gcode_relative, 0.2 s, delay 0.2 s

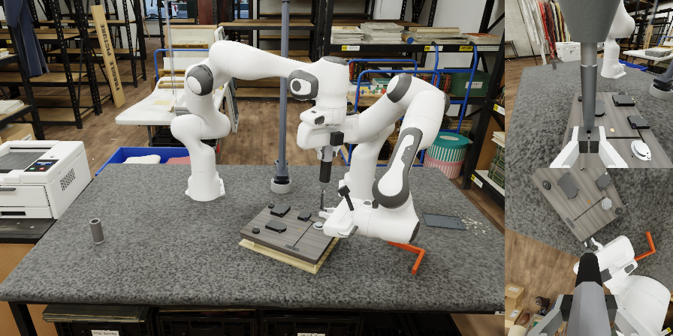R 528 107 417, 2 1 -100, -42 91 0, 32. L 533 115 208, -50 -86 -10, -87 50 0, 2. Camera 1585 -92 879, -90 -3 -44, -3 100 0

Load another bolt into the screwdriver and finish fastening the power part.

T1 G91 G1 X0.0 Y0.0 Z0.0 A0.0 B0.0 C0.0 S22.3
T2 G91 G1 X0.0 Y0.0 Z0.0 A0.0 B0.0 C0.0 S15.9
